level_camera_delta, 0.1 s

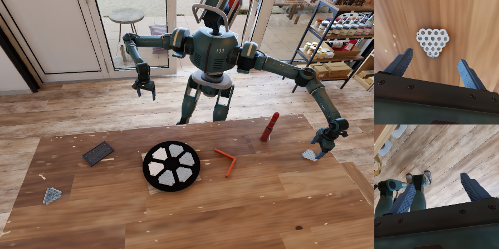R -227 861 985, 0 100 0, -95 0 32, 92. L 749 899 625, 0 100 0, -16 0 -99, 92. Base. Camera 983, 3 75 66, 100 -4 0

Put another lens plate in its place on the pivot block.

R500500500500500500500 L500501500500498500500 B500500500
